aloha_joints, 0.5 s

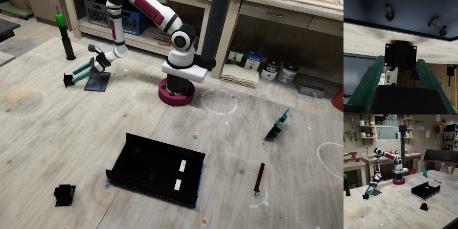R joints 88 55 127 124 75 -22, 139 -455 801, 53 -70 -47, 80 60 1, 52. Camera 760 214 1432, -67 -20 -72, -36 93 8
[1.533, 0.965, 2.212, 2.170, 1.314, -0.383, 0.64]

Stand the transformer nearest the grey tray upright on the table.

[1.485, 1.019, 2.110, 2.223, 1.265, -0.336, 0.64]
